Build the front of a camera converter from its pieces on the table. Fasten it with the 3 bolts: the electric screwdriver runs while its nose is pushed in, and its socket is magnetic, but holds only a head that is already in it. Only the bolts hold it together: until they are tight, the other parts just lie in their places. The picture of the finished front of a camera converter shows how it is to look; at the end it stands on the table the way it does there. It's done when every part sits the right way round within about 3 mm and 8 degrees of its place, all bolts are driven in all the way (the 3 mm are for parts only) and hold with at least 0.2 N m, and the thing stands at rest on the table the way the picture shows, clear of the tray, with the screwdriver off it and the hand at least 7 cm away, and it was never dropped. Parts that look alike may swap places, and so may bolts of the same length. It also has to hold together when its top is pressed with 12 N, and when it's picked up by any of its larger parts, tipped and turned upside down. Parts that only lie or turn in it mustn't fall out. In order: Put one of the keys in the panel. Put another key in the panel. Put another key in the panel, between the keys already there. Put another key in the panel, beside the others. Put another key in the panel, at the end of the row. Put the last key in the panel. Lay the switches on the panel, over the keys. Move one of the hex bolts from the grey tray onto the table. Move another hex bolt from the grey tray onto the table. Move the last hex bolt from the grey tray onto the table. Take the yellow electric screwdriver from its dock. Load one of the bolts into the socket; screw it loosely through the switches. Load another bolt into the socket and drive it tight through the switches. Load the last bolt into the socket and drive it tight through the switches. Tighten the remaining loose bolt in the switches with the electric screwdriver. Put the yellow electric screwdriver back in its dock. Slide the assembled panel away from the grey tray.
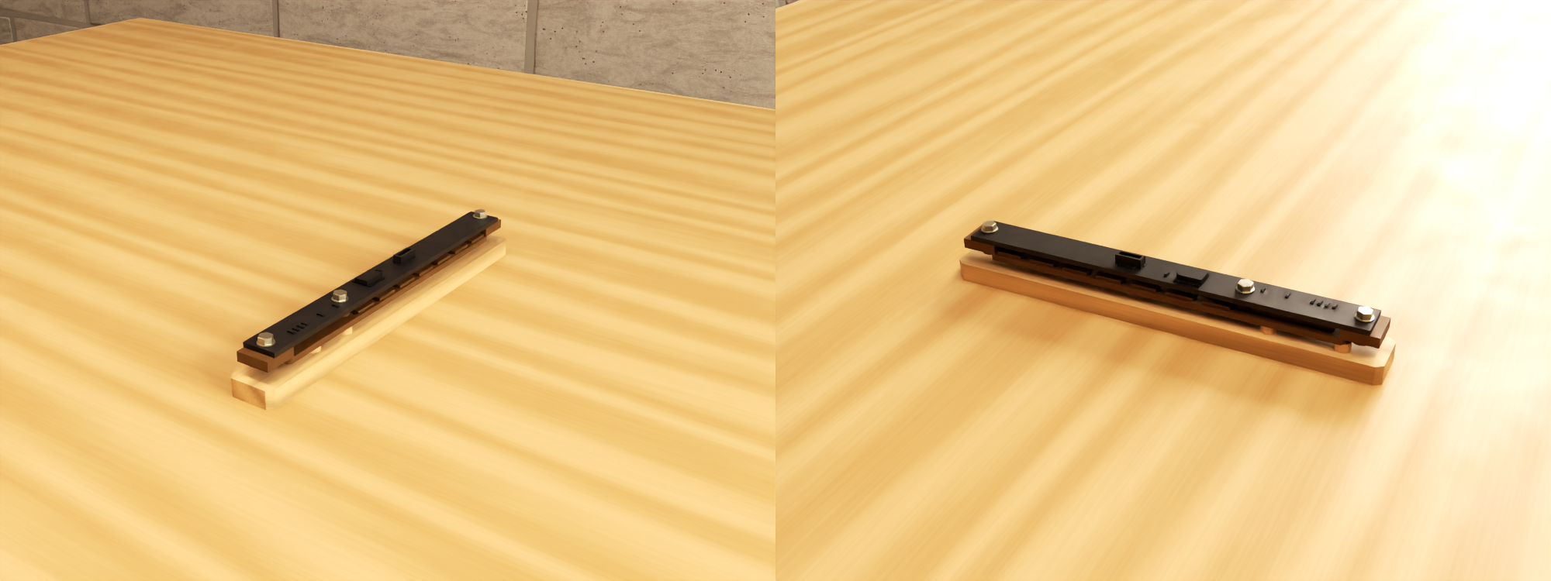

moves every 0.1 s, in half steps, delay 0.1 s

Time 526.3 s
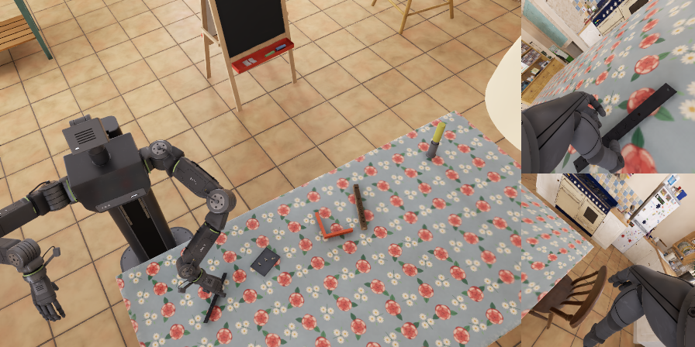C553 R320830377500600500543500410081t513490603i518589604m503589605r489590602l476588586e241807422 L426932421502600500405502531028t513489591i513432592m506463562r492466555l482467550e441846479

L494530502
L496526502
L494516502
L490508506
L486500506
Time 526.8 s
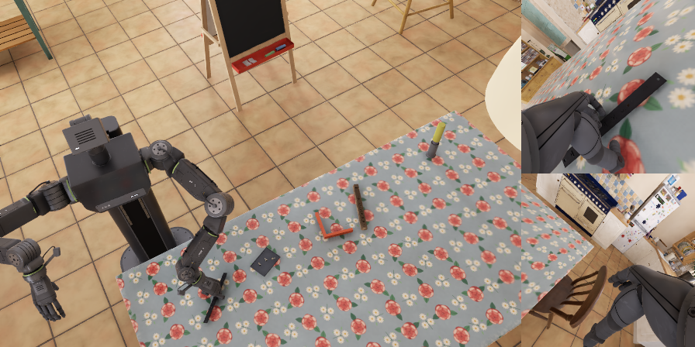C553 R320830377500600500543500410081t513490603i518589604m503589605r489590602l476588586e241807422 L424938422501600500405501531028t513489591i513432592m506463562r492466555l482467550e438850477

L486496508
L488494506
L488492506e496490492
L488492506
L488492508e494484486
